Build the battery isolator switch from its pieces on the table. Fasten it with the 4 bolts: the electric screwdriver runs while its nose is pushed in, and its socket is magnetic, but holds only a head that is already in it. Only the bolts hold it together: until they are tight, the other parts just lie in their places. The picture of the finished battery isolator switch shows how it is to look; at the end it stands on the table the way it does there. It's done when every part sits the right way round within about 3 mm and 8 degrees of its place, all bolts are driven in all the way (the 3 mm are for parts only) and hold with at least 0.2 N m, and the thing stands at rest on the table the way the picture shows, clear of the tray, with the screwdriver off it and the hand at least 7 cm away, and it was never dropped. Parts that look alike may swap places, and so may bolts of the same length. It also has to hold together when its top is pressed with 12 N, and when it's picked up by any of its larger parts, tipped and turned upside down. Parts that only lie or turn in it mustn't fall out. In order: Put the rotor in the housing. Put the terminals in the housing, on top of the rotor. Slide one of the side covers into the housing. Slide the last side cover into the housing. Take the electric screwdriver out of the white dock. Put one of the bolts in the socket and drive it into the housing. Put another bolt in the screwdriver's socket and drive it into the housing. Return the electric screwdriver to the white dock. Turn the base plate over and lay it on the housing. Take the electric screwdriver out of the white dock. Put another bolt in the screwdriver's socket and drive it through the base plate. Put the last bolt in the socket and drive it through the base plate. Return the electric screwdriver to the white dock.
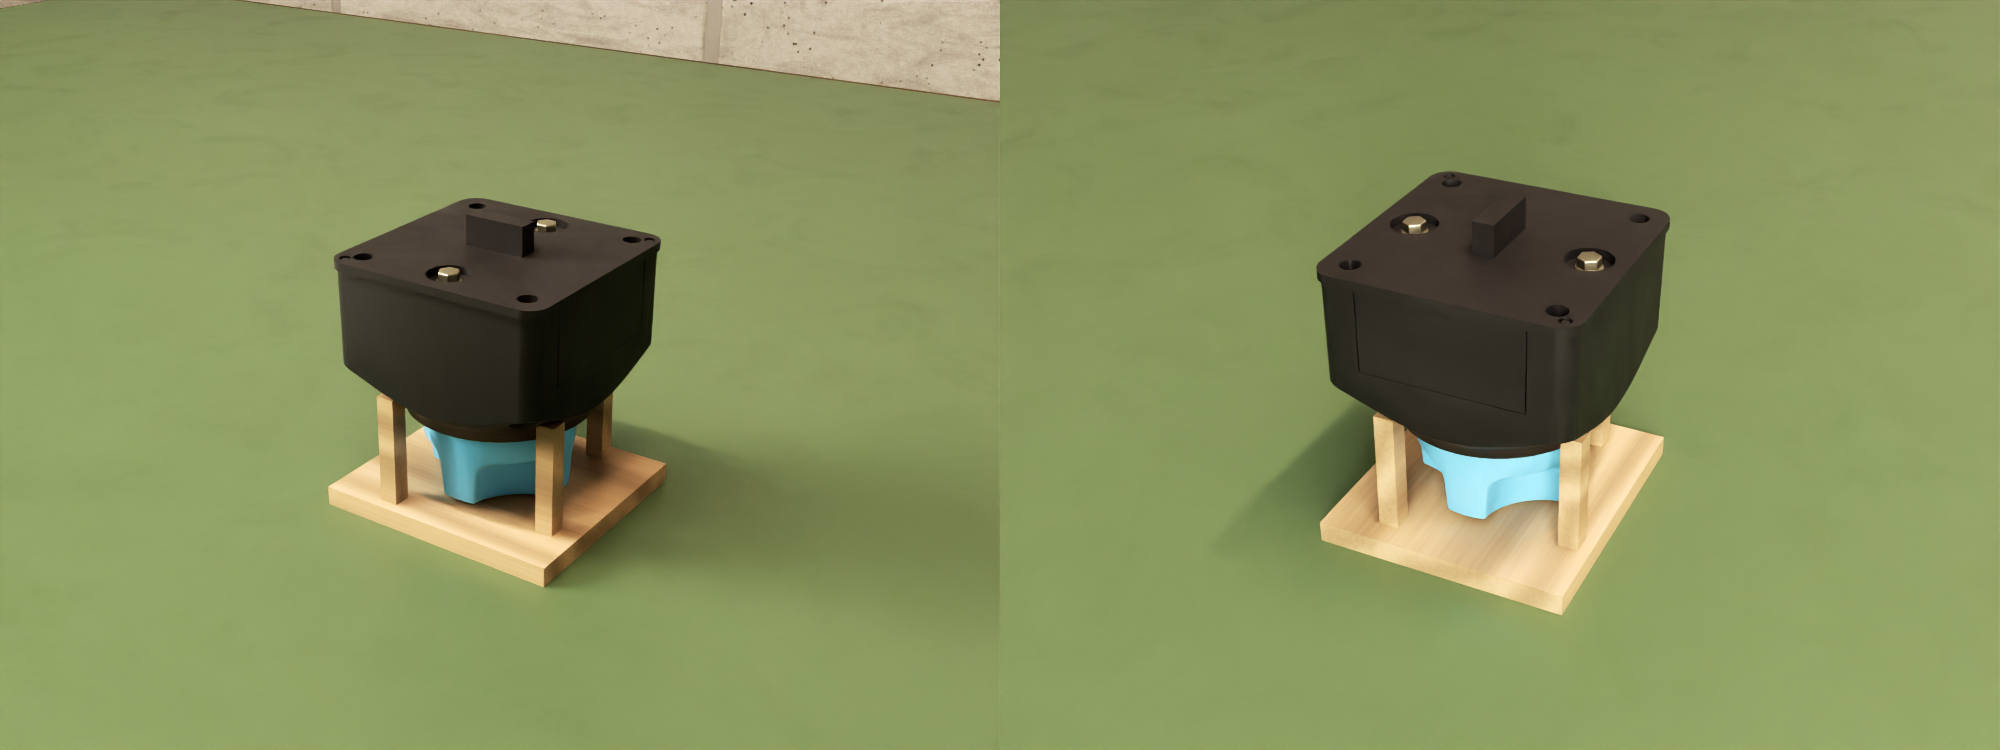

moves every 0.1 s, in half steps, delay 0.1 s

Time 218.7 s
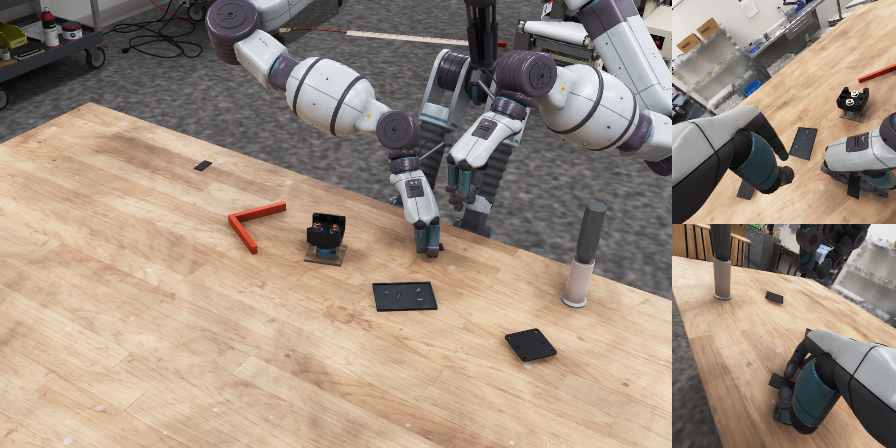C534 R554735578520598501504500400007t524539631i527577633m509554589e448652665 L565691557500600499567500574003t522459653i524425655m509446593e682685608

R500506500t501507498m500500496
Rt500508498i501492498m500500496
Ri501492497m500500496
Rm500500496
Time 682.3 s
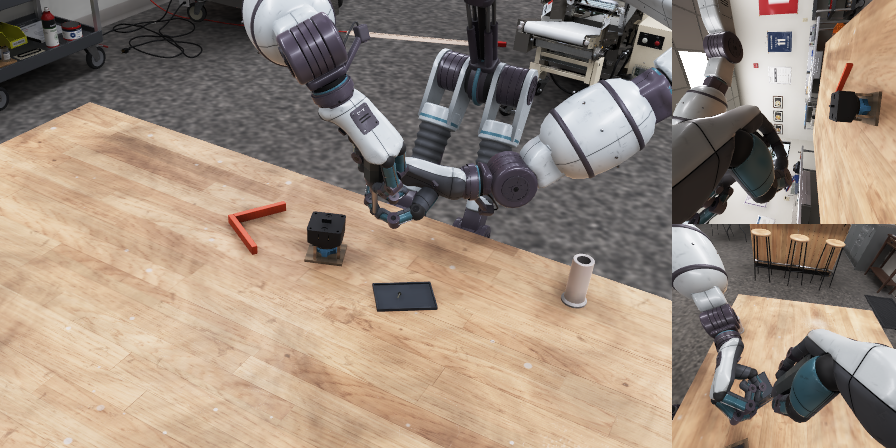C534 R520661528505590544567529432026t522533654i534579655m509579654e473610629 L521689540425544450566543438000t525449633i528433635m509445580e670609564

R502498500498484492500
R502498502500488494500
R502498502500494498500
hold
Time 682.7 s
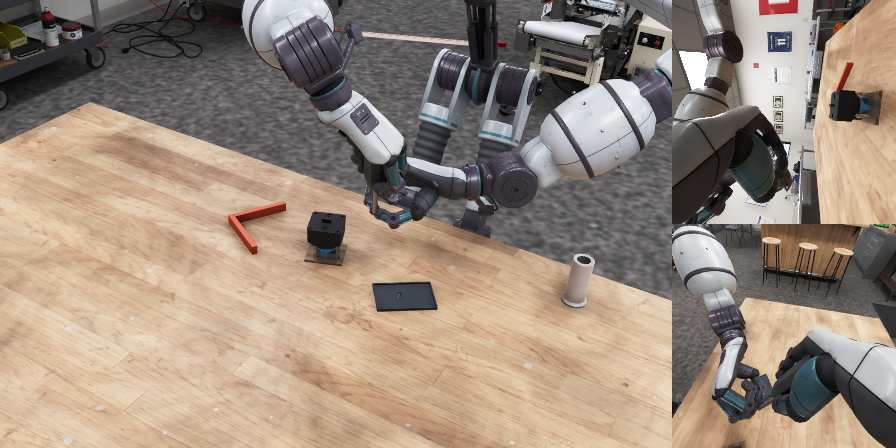C534 R520661527506590543573526437026t522533654i534579655m509579654e475611628 L521689540425544450566543438000t525449633i528433635m509445582e670609564

Lm500500501
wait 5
R500498500
R498496498
R498490496
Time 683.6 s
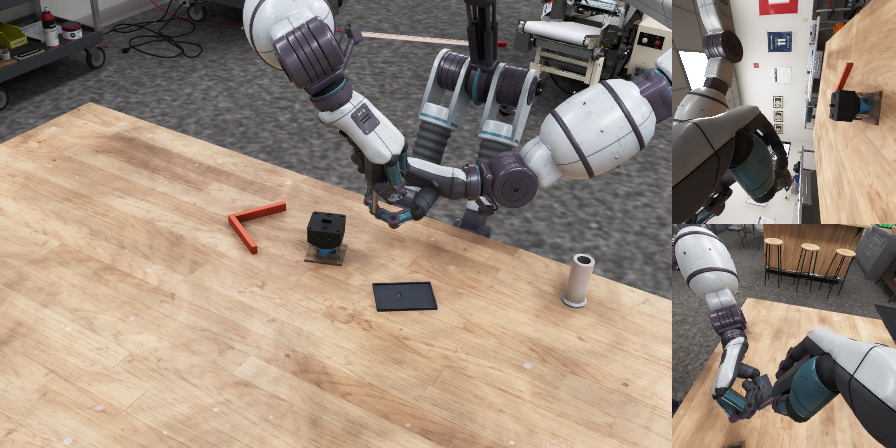C534 R520661527505590543574526438026t522533654i534579655m509579654e476611628 L521689540425544450566543438000t525449633i528433635m509445583e670609564

R500486494
R502484492 Li500502499
R502486490 Li500503499
R502490488 L502502502t500498499i500503498
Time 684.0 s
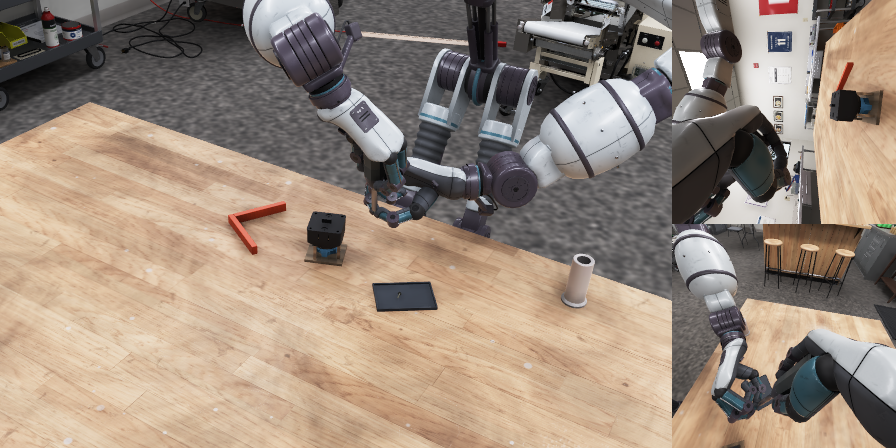C534 R520659526505590543574525438026t522533654i534579655m509579654e477610627 L521689540425544450566543438000t524447632i528433635m509445583e670609564

R502492488 Li500504498m500500499
R502496492 Lt501497499i501504498m500500498
Lm500500497
Lm500500497
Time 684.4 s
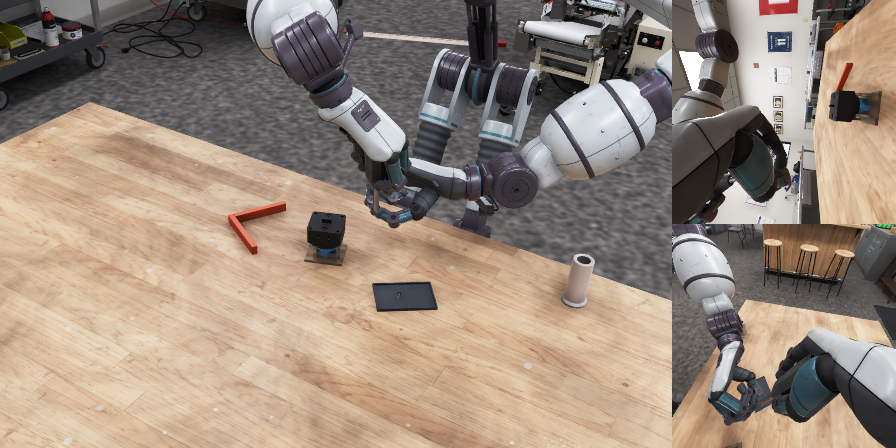C534 R520658524505590543574525438026t522533654i534579655m509579654e481609625 L521689540425544450566543438000t524447632i528434635m509445582e670609564

hold
R500496500 Lm500499498
hold
hold
hold
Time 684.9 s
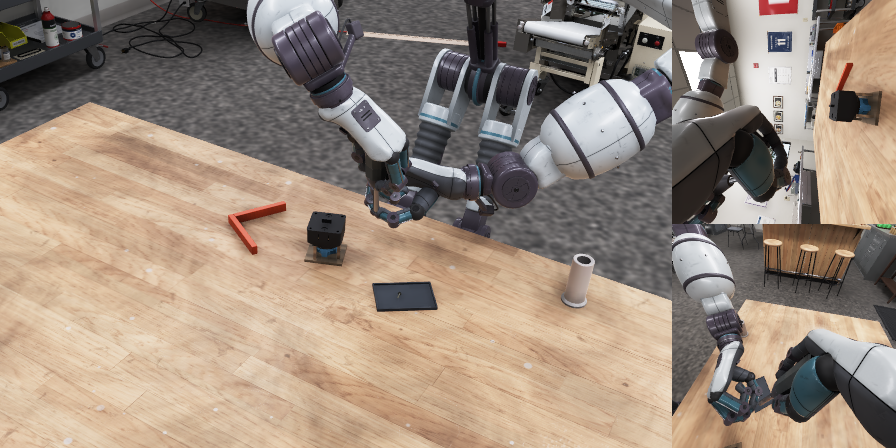C534 R520658524505590543574526438026t522533654i534579655m509579654e481609625 L521689540425544450566543438000t525447632i528434635m509444579e670609564

hold
hold
hold
hold
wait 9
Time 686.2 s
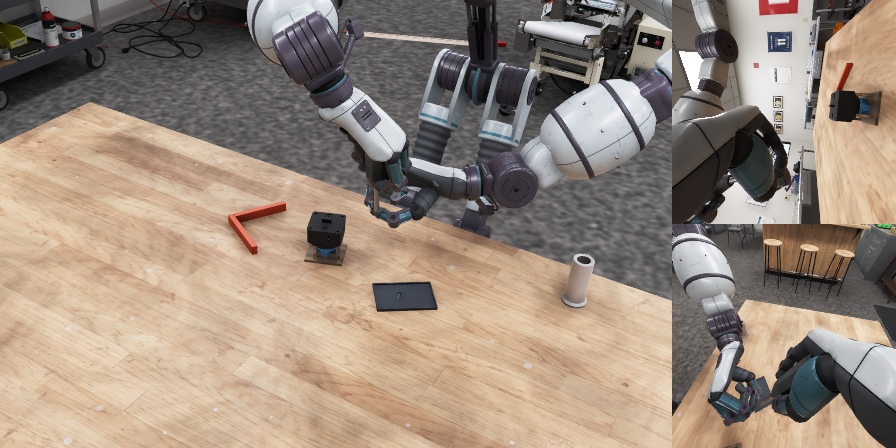C534 R520658524505590543574526438026t522533654i534579655m509579654e481609625 L521689540425544450566543438000t525447632i528434635m509444579e670609564

hold
hold
hold
hold
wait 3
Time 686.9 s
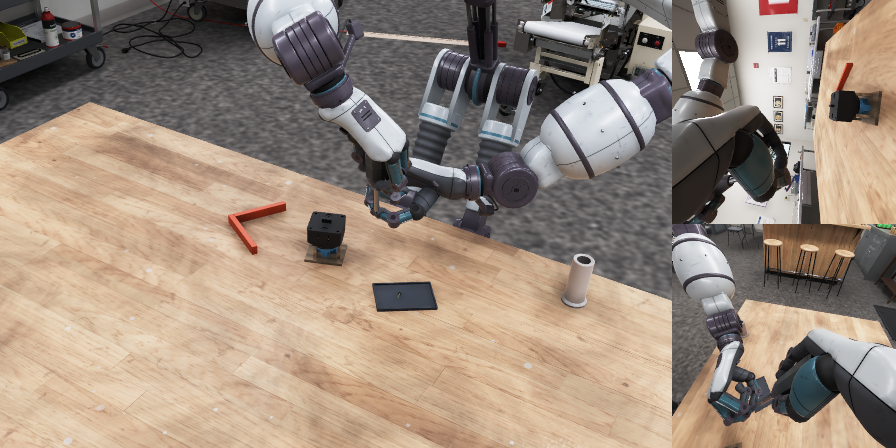C534 R520658524505590543574526438026t522533654i534579655m509579654e481609625 L521689540425544450566543438000t525447632i528434635m509444579e670609564

hold
hold
hold
hold
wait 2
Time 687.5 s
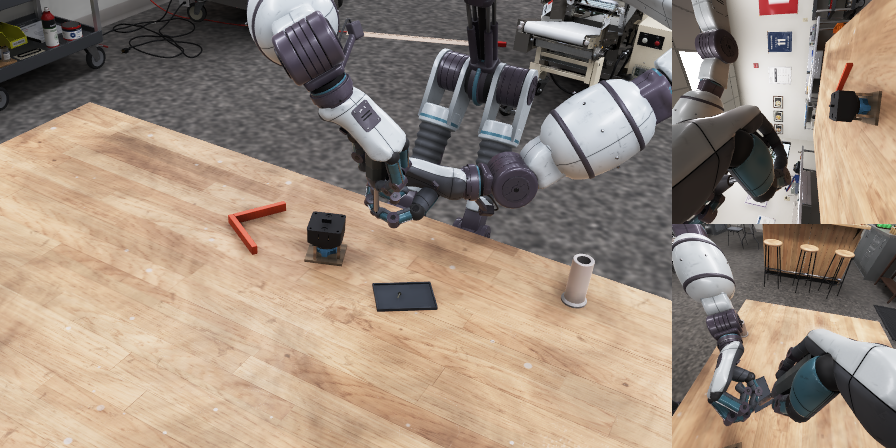C534 R520658524505590543574526438026t522533654i534579655m509579654e481609625 L521689540425544450566543438000t525447632i528434635m509444579e670609564

hold
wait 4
R500494498
R498490498
R496488504498500500500 L502496502
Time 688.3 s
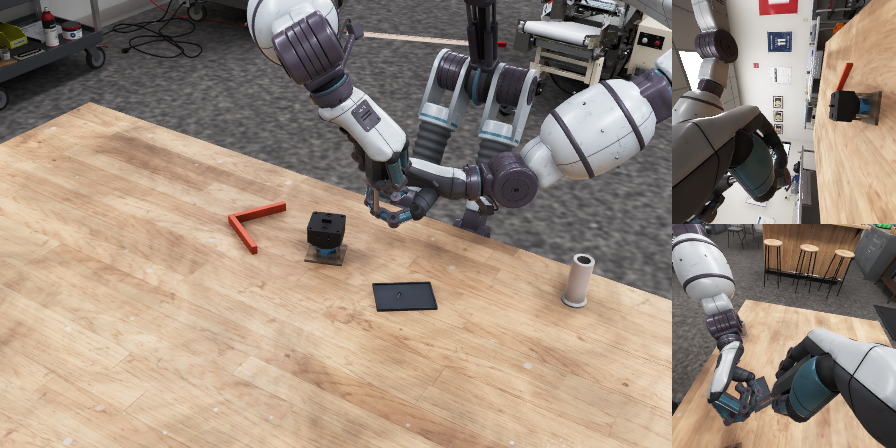C534 R520658524505590543574526438026t522533654i534579655m509579654e481609625 L521689540425544450566543438000t525447632i528434635m509444579e670609564

R492488516494500500500 L506494506
R485492536490502502500e421502546 L514490512
R479496558484502502500 L518488516502498500500
R474506579482502502500 L522482520508492500500t500499499i500502498m500501502
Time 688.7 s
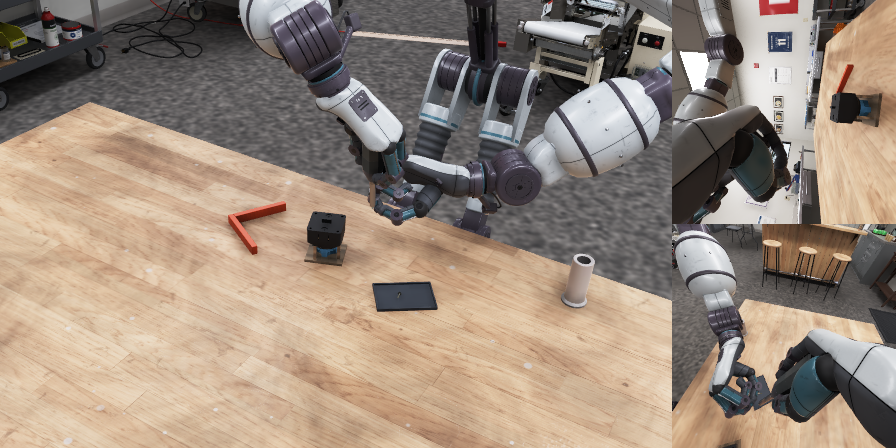C534 R518656528504592539573524436026t522533654i534579655m509579654e473609629 L523688541425544450566543438000t525447632i528434635m509444579e672609565

R472510589480502502500 L520476516514484502500t500505500i500497499m500502508
R474514587480504502500e398518598 L514480514520478502500t500510501i499493500m500500510
R476516581482504500500 L508484508524474501500t500510502i499492501m500501512e534536521
R476514575484502500500 L502484506526472501500t500507501m500500507
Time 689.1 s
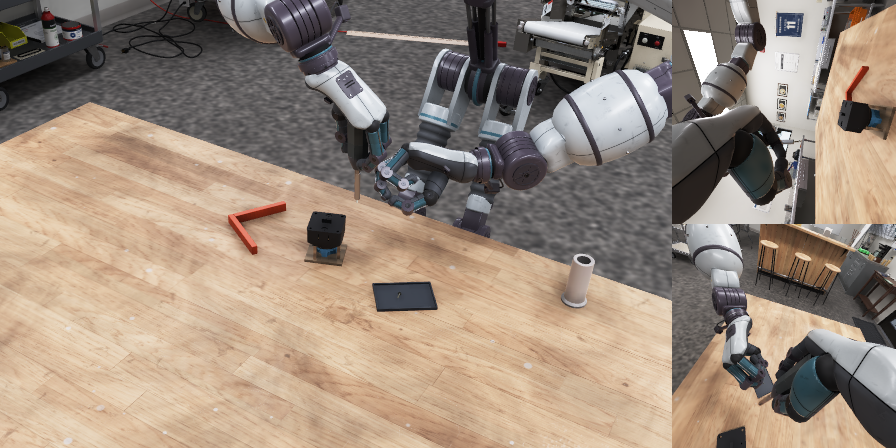C534 R513659543502596526572517432026t522533654i534579655m509579654e450612648 L527685544430548447571548450000t524451632i528431634m509446585e680611569

R476518575486502500500e436516585 L500490506528472501500m500500503
R478514574486502502500 L496482500528472501500m500500501
R478516576484502502500 L496484500530470501500
R478524576484502502500 L496486502534464499500
